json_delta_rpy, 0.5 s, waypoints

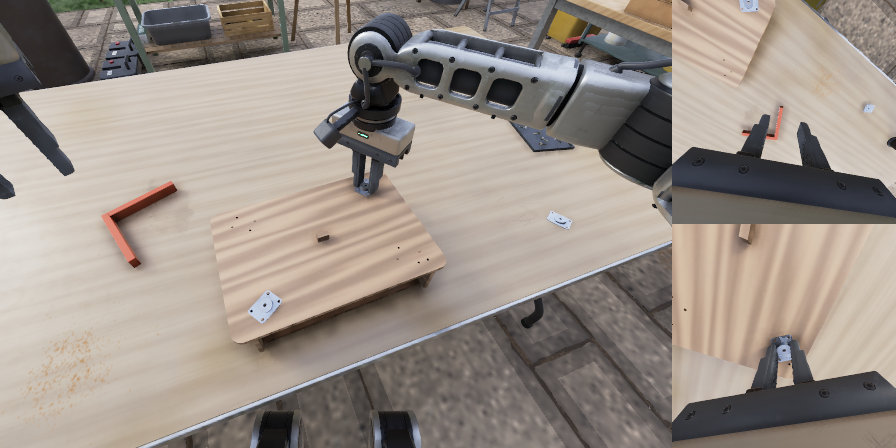R 488 -51 78, -2 0 -100, 57 82 -1, 18. L 330 290 244, 0 0 -100, -64 76 0, 39. Base. Head 0 52. Camera 115 0 438, 62 0 -79, 0 -100 0

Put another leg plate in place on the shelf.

{"right": {"position": {"x": -1.7, "y": -0.8, "z": -1.0}, "rotation": {"roll": 0.0, "pitch": -0.2, "yaw": 0.0}, "grip": 0.00}, "left": {"position": {"x": 0.1, "y": -0.1, "z": -0.1}}, "base": {"forward": 0.1, "left": 0.1, "turn_left": 0.0}, "head": {"pan": -0.1, "tilt": 0.0}}
